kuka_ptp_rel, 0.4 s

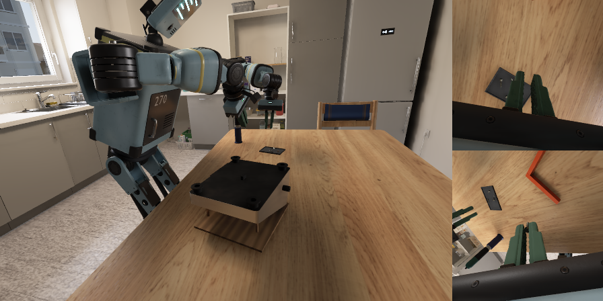R joints 116 51 -97 110 -76 56 -109, 486 -135 234, 9 52 -85, -25 -82 -52, 6. L joints 114 33 -105 84 106 -66 -40, 548 134 152, -5 -28 -96, -100 -5 6, 12. Torso joints 446. Base. Camera 652 -931 419, -27 90 -34, 96 27 -7

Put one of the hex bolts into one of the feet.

R: PTP_REL {A1 1.62, A2 5.18, A3 0.11, A4 -7.63, A5 2.13, A6 11.18, A7 -6.66}
R: GRIP(0.0)
L: PTP_REL {A1 -2.89, A2 -6.90, A3 -6.39, A4 -12.08, A5 -6.28, A6 -0.60, A7 4.03}
